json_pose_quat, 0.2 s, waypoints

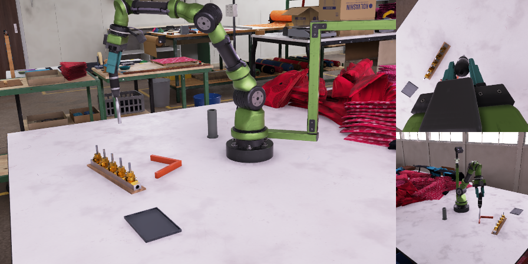R 120 -466 325, 8 -27 -96, -97 -25 -1, 33. Camera 1451 399 540, -89 -36 -29, -37 93 -4
{"arm": {"position": [0.120, -0.466, 0.325], "rotation": [0.082, 0.783, -0.606, 0.113], "gripper": 0.033}}

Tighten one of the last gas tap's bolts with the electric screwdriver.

{"arm": {"position": [0.200, -0.477, 0.315], "rotation": [0.070, 0.864, -0.480, 0.134], "gripper": 0.000}}
